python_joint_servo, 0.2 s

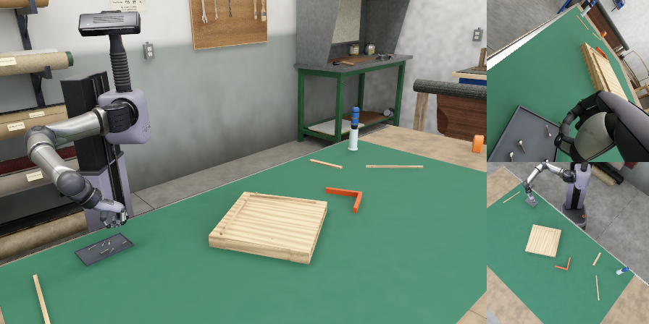R joints 90 130 77 91 -53 -66 -79, 196 -539 59, 1 0 -100, 88 47 0, 0, tips 15 34 90, 16 45 91, 6 37 57, -8 35 52. Torso joints 693. Base. Camera 715 -1499 654, -12 92 -37, 99 11 -4
arm.servo_j([1.577, 2.268, 1.349, 1.587, -0.928, -1.152, -1.382])
arm.gripper.move(0.000)
arm.move_thumb(0.015, 0.034, 0.090)
arm.move_index(0.016, 0.045, 0.091)
arm.move_middle(0.006, 0.037, 0.057)
arm.move_ring(-0.008, 0.035, 0.052)
torso.move(0.693)
base.move(0.000, 0.000, 0.000)

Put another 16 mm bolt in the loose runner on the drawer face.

arm.servo_j([1.504, 2.237, 1.462, 1.679, -0.984, -1.056, -1.164])
arm.move_thumb(0.015, 0.035, 0.089)
arm.move_index(0.016, 0.044, 0.090)
arm.move_middle(0.006, 0.037, 0.058)
base.move(0.000, 0.000, 0.001)
